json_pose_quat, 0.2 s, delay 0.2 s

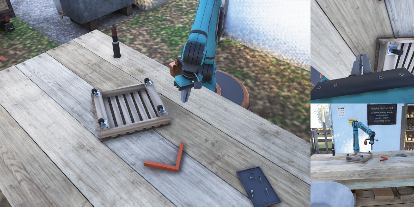R 545 226 98, 11 -4 -99, 95 -28 12, 6. Base. Camera 1261 757 889, -52 -52 -68, -69 72 -1
{"arm": {"position": [0.545, 0.226, 0.098], "rotation": [0.052, 0.799, 0.598, 0.032], "gripper": 0.006}, "base": [0.000, 0.000, 0.000]}

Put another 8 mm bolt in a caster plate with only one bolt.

{"arm": {"position": [0.603, 0.165, 0.110], "rotation": [-0.035, 0.852, 0.519, 0.068], "gripper": 0.003}}
